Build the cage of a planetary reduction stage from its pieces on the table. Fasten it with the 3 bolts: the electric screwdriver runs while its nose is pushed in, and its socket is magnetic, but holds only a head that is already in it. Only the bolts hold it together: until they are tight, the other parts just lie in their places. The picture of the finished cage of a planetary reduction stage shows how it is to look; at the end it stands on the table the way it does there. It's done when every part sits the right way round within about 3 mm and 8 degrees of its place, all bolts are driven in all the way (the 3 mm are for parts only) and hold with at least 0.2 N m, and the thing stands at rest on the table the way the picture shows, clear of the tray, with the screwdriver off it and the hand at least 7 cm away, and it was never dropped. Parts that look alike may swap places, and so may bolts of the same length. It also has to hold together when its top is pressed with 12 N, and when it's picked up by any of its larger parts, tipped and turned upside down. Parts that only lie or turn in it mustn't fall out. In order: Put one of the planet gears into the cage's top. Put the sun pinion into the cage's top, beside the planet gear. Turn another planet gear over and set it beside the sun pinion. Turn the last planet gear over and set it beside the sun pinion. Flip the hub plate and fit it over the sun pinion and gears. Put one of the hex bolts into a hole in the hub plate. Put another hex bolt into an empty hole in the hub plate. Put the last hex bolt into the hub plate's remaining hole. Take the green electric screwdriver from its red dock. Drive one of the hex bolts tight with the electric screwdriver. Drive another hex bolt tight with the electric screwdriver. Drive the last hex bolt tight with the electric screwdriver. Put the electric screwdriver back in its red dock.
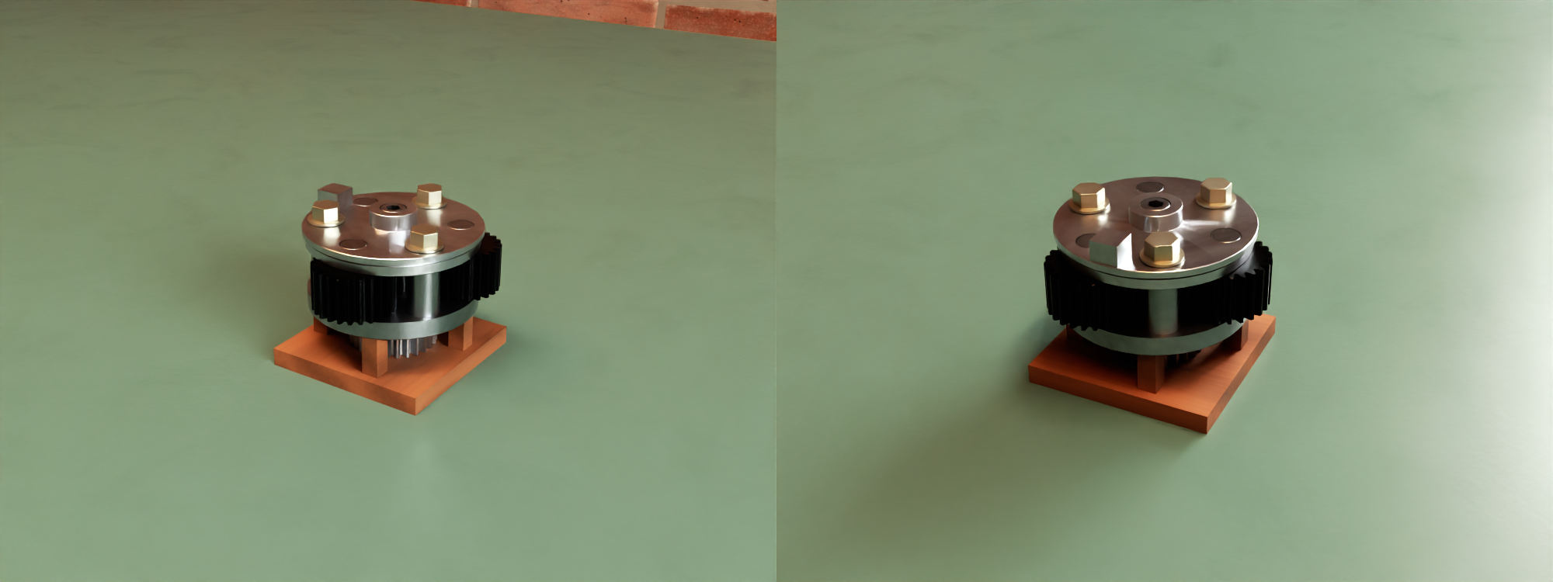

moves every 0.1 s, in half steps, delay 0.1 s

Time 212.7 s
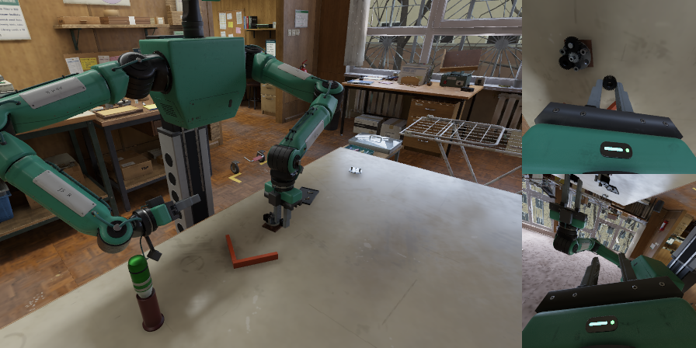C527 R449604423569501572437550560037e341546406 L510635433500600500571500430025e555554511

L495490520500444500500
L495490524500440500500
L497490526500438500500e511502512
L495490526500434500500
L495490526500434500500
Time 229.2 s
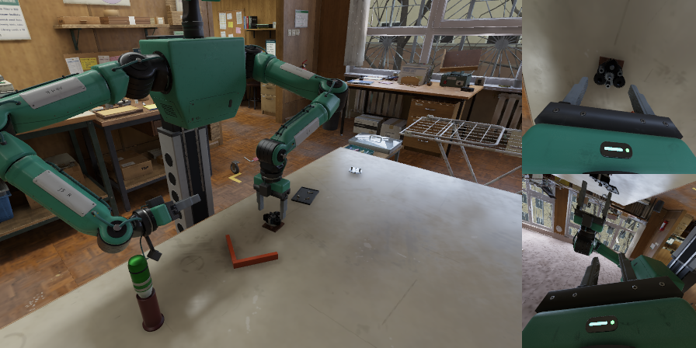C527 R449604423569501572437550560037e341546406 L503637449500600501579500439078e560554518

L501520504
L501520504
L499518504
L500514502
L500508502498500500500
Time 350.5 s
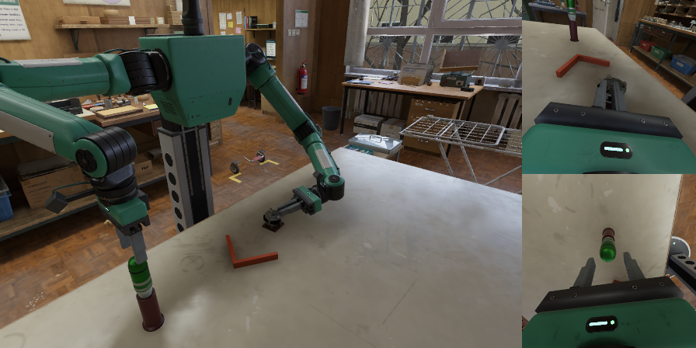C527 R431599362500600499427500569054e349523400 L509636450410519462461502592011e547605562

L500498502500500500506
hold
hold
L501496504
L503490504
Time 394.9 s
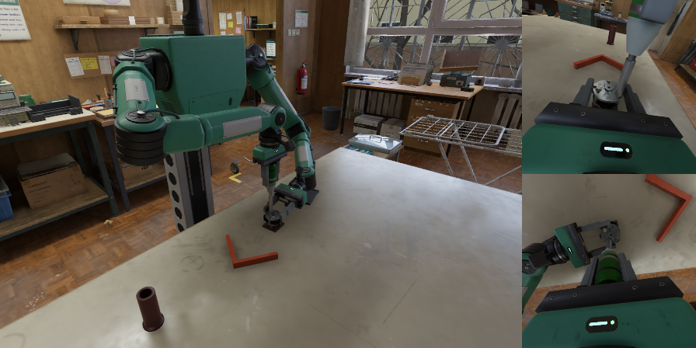C527 R503611456501600500431501428037e432550396 L504638450438519424422500563056e539612584

hold
hold
hold
hold
hold
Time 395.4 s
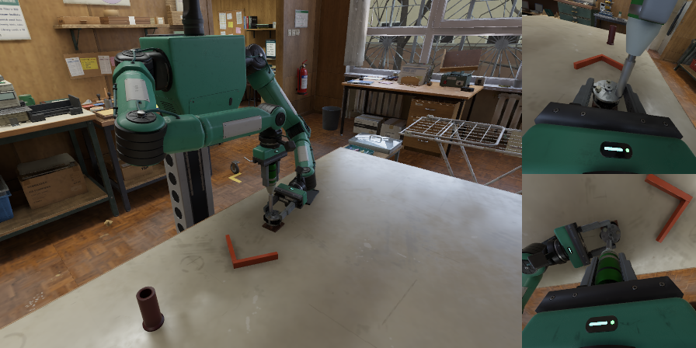C527 R503612456500600500431500428037e432550396 L504638450438519424422500563056e539612584

hold
hold
hold
Re476608525
hold
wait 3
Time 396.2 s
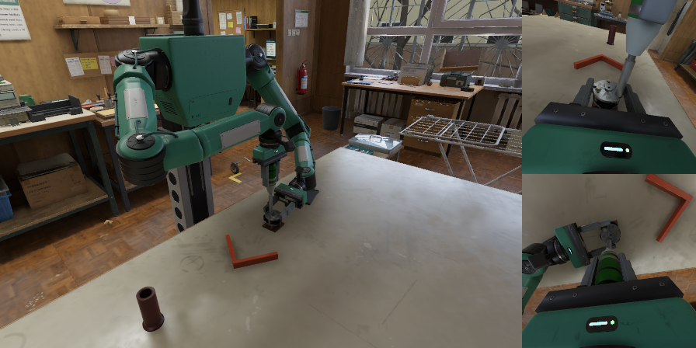C527 R503612456501600500431501428037e429563399 L504638450438519424422500563056e539612584

hold
hold
hold
hold
hold
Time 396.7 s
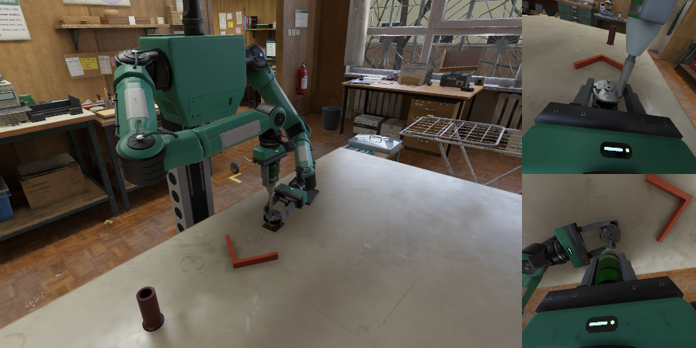C527 R503612456501600500431501428037e429563399 L504638450438519424422500563056e539612584

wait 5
R498500502
R498490502
R498478502
R500470500
R509468493
R520476485
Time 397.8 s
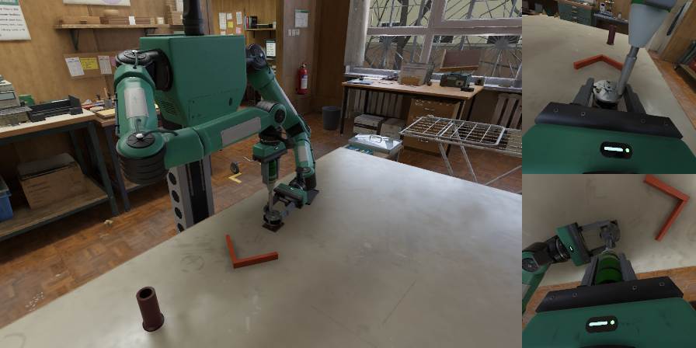C527 R503607456501600500431501428037e430560398 L504638450438519424422500563056e539612584

R529488478
R531494476
R522500483
R509502491
hold
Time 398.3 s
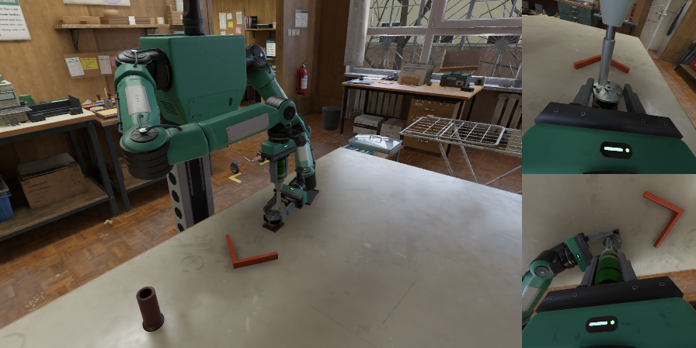C527 R509606451500600500431500428037e433559399 L504638450438519424422500563056e539612585

R498498500
hold
hold
hold
hold
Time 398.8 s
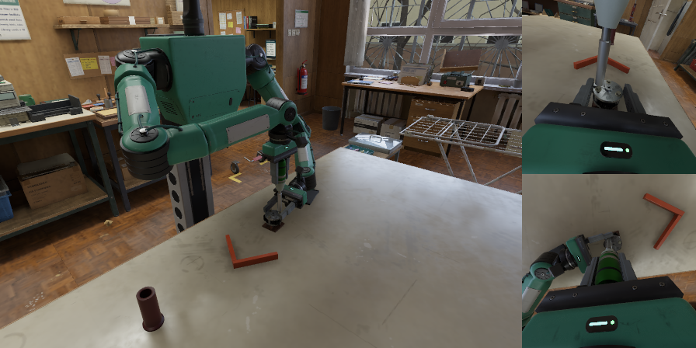C527 R510606450500600500431501428037e432559399 L504638450438519424422500563056e539612584

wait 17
R500500502
R500504502
R500510502
R498510502
R498510502
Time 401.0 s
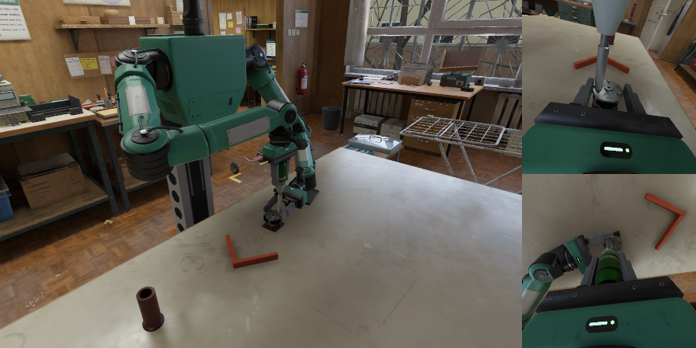C527 R510609451500600500431501428037e432560399 L504638450438519424422500563056e539612584

R498510502
R498510502
R498510502
hold
R498508500
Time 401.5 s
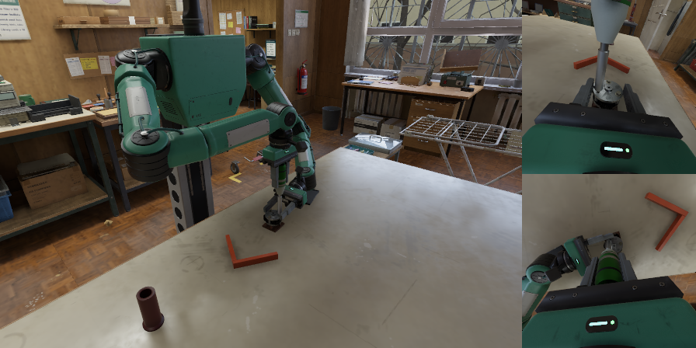C527 R510610451500600500431500428037e432561399 L504638450438519424422500563056e539612584

R498508502500500498500
R498508502
R498508502
hold
R500508500
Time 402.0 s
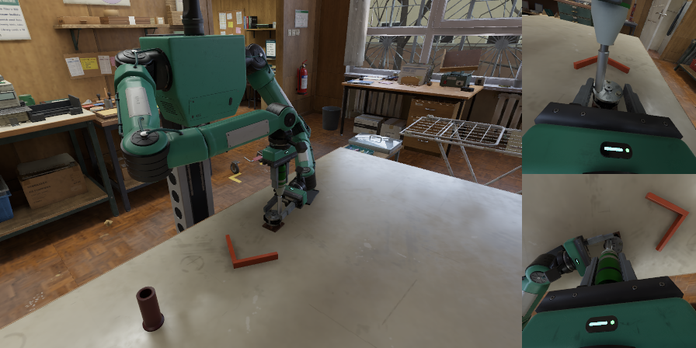C527 R510610451501600500431501428037e432561399 L504638450438519424422500563056e539612584

R500510500
hold
R498508502
R498508502
hold
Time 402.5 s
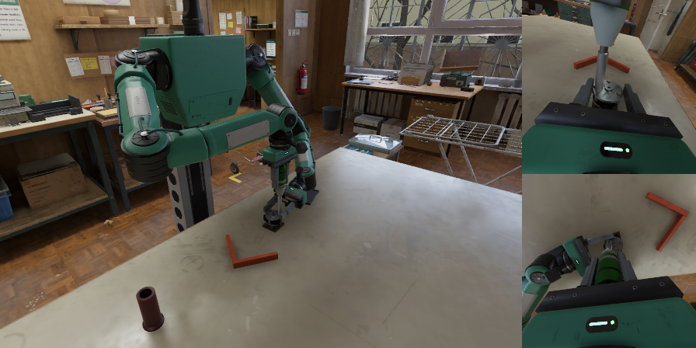C527 R510611451501600500431501428037e432561399 L504638450438519424422500563056e539612584

R498510502
hold
hold
hold
hold
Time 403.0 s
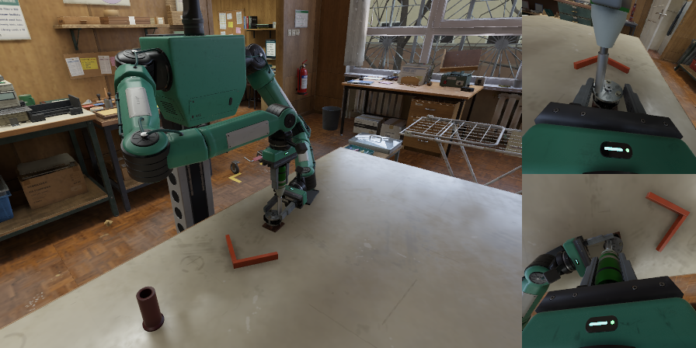C527 R510611451501600500431501428037e432561399 L504638450438519424422500563056e539612584

R500510502
hold
hold
hold
hold
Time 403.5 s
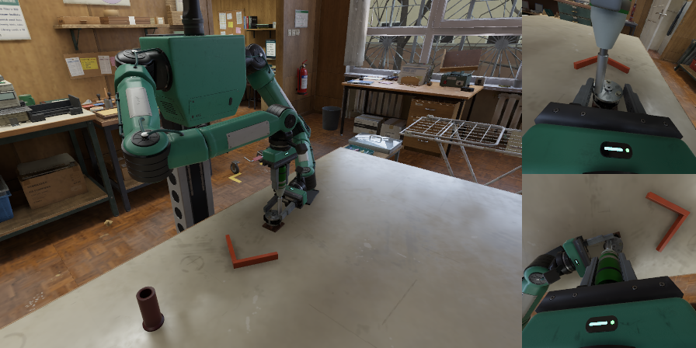C527 R510611451500600500431500428037e432562400 L504638450438519424422500563056e539612584

R498510500
hold
hold
hold
hold
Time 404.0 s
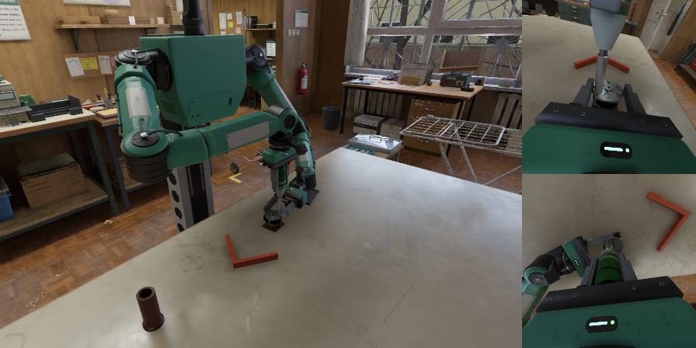C527 R510612451501600500432501427037e432562400 L504638450438519424422500563056e539612584

R498510502
hold
hold
hold
hold
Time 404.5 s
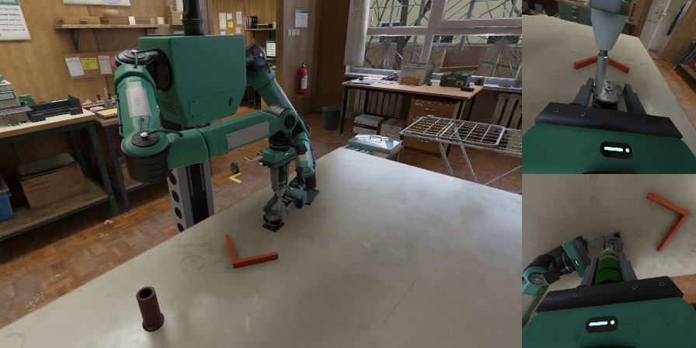C527 R510612451501600500431501428037e432562400 L504638450438519424422500563056e539612584

hold
hold
hold
Re494544515
hold
hold
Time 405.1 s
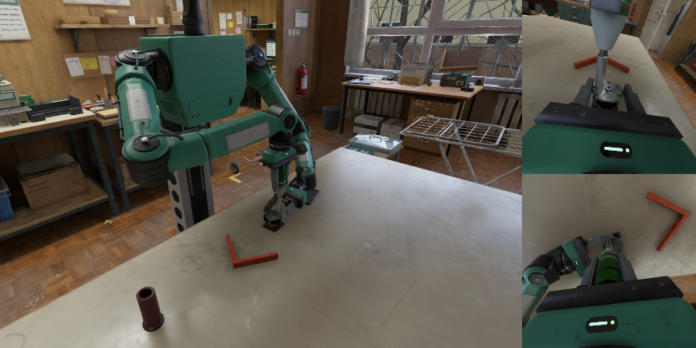C527 R510612451501600500431500428037e432564400 L504638450438519424422500563056e539612584

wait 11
R498508502
R498500502
R498490502
R498480502
R498472502
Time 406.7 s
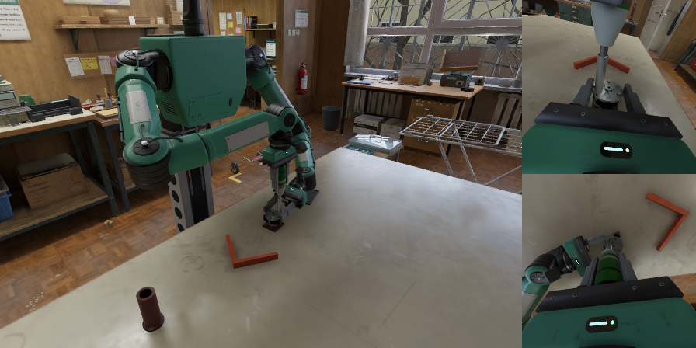C527 R510611451501600500431501428037e431566401 L504638450438519424422500563056e539612584

R500460502
R500460502
R498470500
R498482500
R498490502
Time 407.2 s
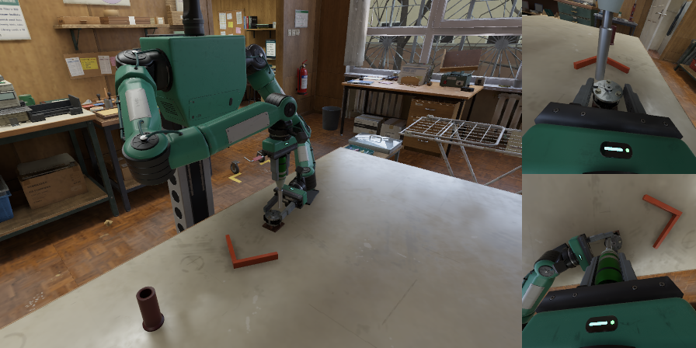C527 R510603450501600500431501428037e432563400 L504638450438519424422500563056e539612585

hold
R498496502
hold
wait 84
R496496499 L500498502500500500522
R489496490500506500500
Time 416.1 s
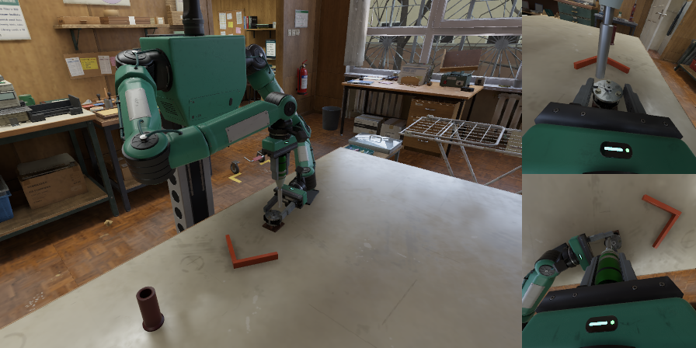C527 R510603450501600500431501428037e432562400 L504638450438519424422500563058e539612585

R477494477500512500500 L501498506
R459490458500522500500 L505496511
R445486442500530500500 L510492515
R431484426500536500500 L517484524
R424486419500540502500 L524478533
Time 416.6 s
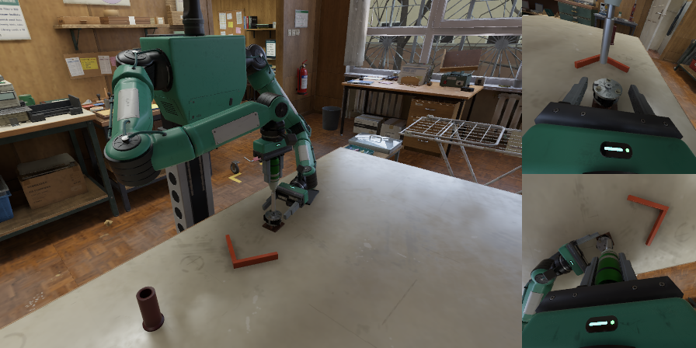C527 R503601442501600500421501439037e422562396 L505637452438519424422500563078e540611586

R422486419500542502500 L532472545503500496500
R424486419500544502500 L539466554509500493500
R426484421500542500500 L545456558516500486500
R424482421500542500500 L548450561523500481500e589404540
R424482421500542502500 L547448557528500475500
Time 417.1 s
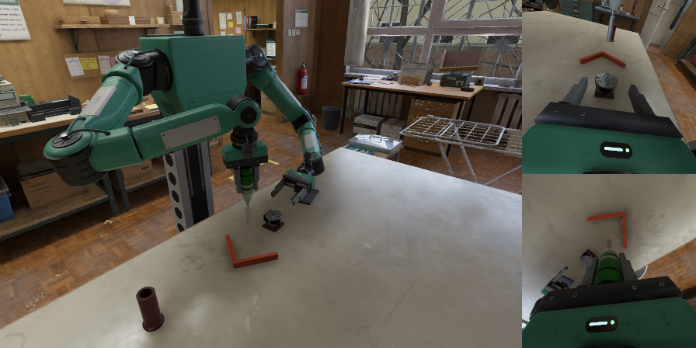C527 R481598418501600500403501476037e390557392 L516628465441530425422500562078e555596600

R424484417500542502500 L544454550528500475500
R424482417500542502500 L529468536522500483500
R424482417498542500500 L517482524513500490500
R425482415498544500500e423464514
R427482415500544500500 L501496504502502498500
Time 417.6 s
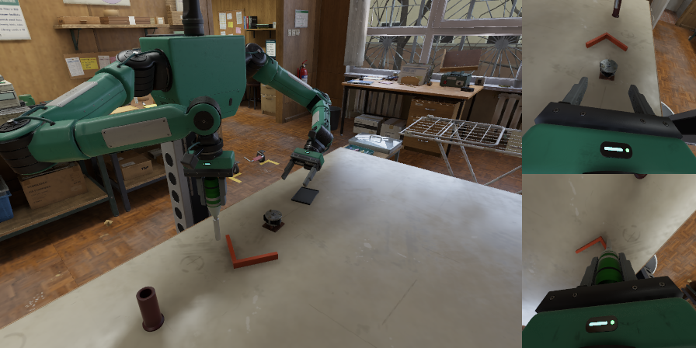C527 R464595398500600500400500510037e371551393 L523620475447552433422500562078e565581604

R428482420500542502500
R428484420500540502500
R426484419500542502500
R426484419500542500500
R429490426498540500500
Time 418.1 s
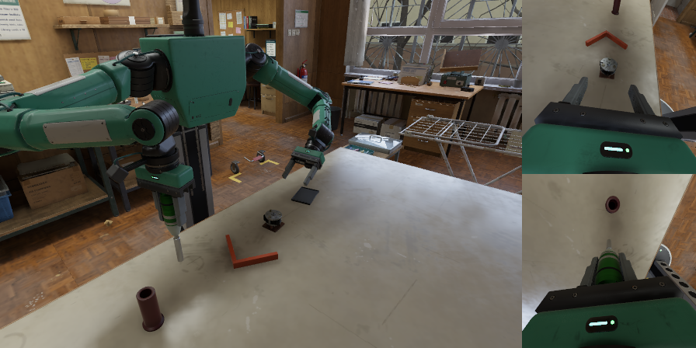C527 R443591374500600501414500550037e352542399 L524620475447553434422500563078e566581604

R440502439498532500500
R454518455498524502500
R471532474500516502500
R489550492
R498560502
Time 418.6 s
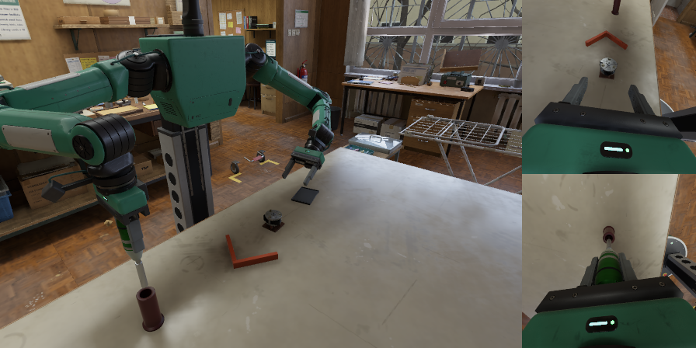C527 R431595361500600500427500568037e348540401 L524620475447553434422500563078e566581604

R501564504
R501560504 L499498504
R497558506
R497550504e506508499
R500538502
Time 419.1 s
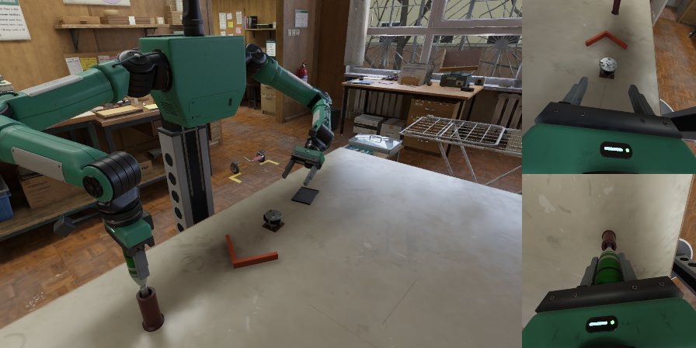C527 R431613361499600500427499569037e348544401 L524620475447553434422500563078e565580604

R500524502
R499518504
R500510502
R500506502
R499502504
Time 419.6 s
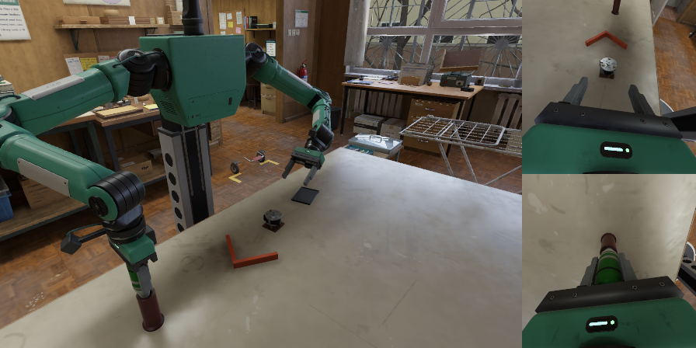C527 R431620361500600500427499569037e349546401 L524620475447553434422500563078e565580604

hold
hold
R498496502
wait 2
R498498502500500500517
hold
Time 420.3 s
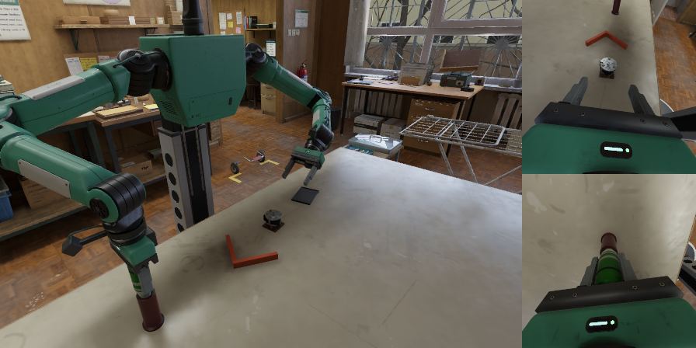C527 R431621361500600500427500569037e349546401 L524620475447553434422500563078e565580604

hold
hold
R502496502
R500490502
R500480502
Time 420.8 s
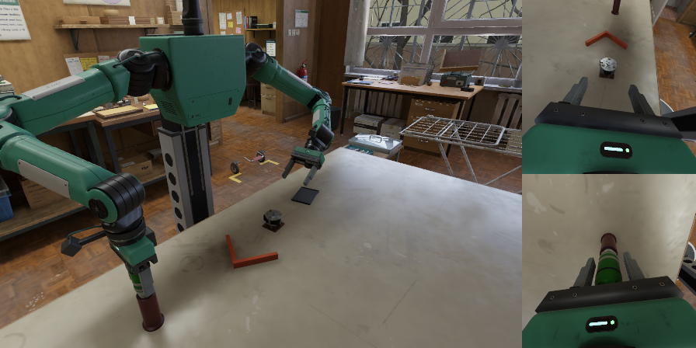C527 R431620361500600501427500569054e349546401 L524620475447553434422500563078e565580604

R499468504
R499456504
R500450502
R500448502
R500448502
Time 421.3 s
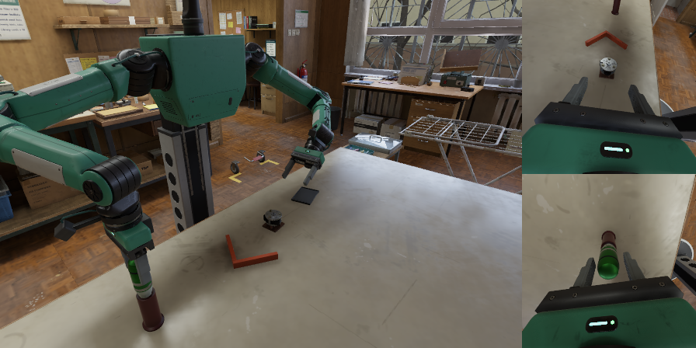C527 R431610361500600500427500569054e348543402 L524620475447553434422500563078e565580604

R500446502
R497448504
R499454504
R502466502
R502478502
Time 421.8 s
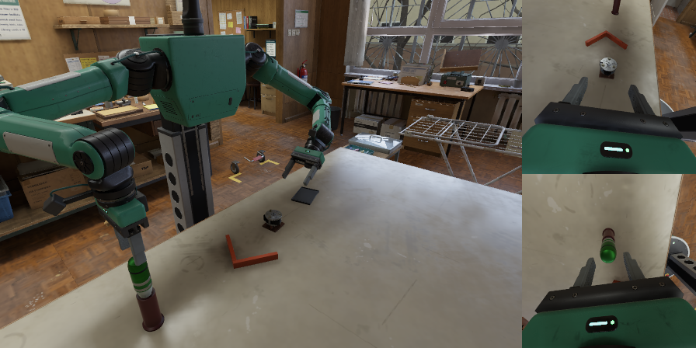C527 R431598361500600500427500569054e347540402 L524620475447553434422500563078e565580604

R500488502
hold
hold
hold
hold
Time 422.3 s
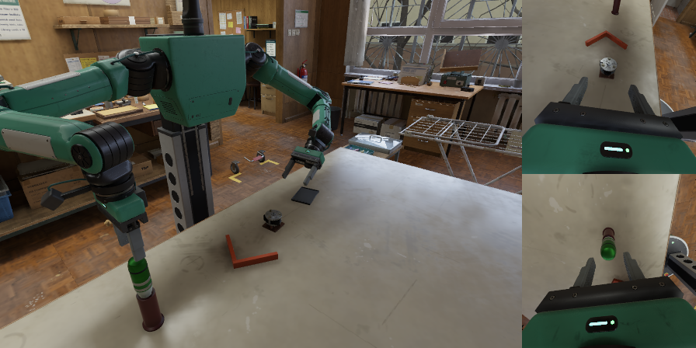C527 R431597361500600500427500569054e347540402 L524620475447553434422500563078e565580604

hold
hold
hold
hold
hold
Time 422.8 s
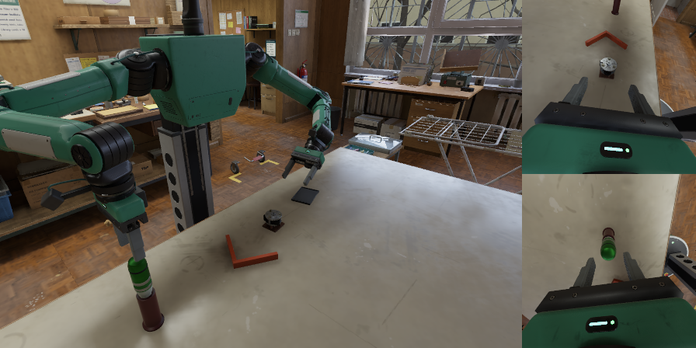C527 R431597361500600500427500569054e347540402 L524620475447553434422500563078e565580604

done
